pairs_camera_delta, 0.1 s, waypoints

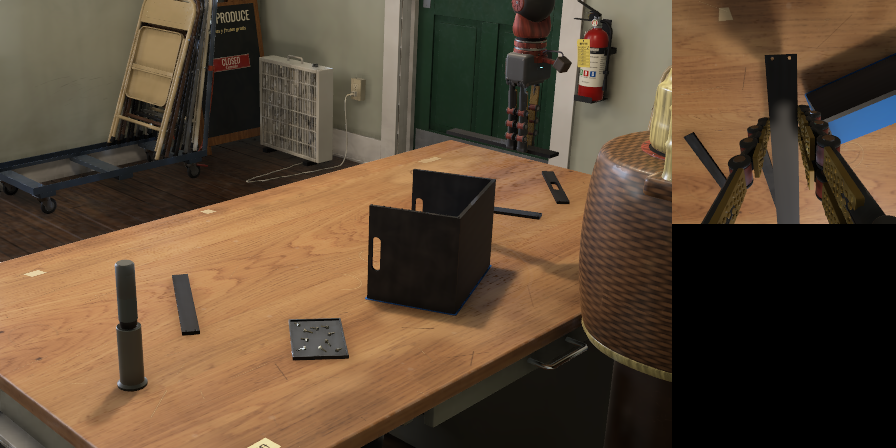R 384 -174 1975, 0 94 34, -71 24 -66, 30. Base. Camera 778, 1 -94 -34

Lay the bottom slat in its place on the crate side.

position x=-17 y=+5 z=-14 rotation rx=+0.1 ry=-16.6 rz=-5.6 grip=-11
